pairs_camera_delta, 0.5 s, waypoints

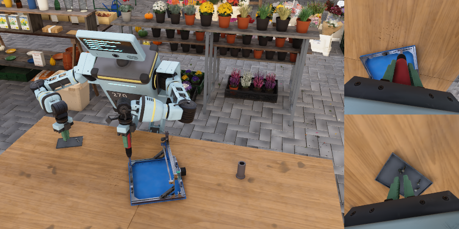R -625 138 1991, 2 84 54, 52 -46 71, 12. L -224 144 1694, 2 88 48, 28 -46 84, 31. Base. Camera 1190, -2 -85 -53

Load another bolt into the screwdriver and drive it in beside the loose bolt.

R: position x=-2 y=+6 z=+4 rotation rx=+0.0 ry=+0.8 rz=+0.5 | L: position x=+0 y=+0 z=+0 rotation rx=+0.2 ry=+0.0 rz=+0.0 grip=-31
